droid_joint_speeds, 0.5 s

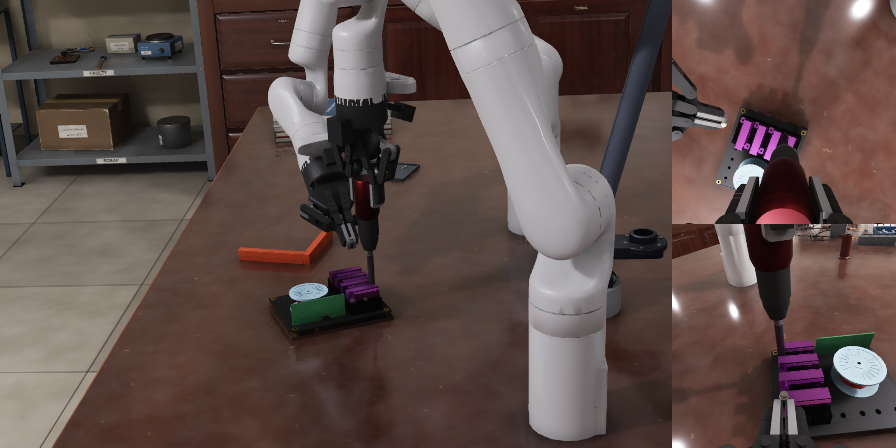R joints -11 52 -15 113 -51 57 153, 371 -94 850, -33 79 -52, 94 35 -6, 1. L joints 25 25 -35 101 16 59 -110, 326 7 964, 0 -2 -100, -71 70 -1, 38. Camera 175 1571 1524, 12 -92 -36, -99 -10 -7

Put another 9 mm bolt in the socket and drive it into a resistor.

[0.05, 0.13, -0.09, -0.03, -0.08, -0.11, 0.14, 1.00, 0.00, 0.00, 0.00, 0.00, 0.00, 0.00, 0.00, 0.68]
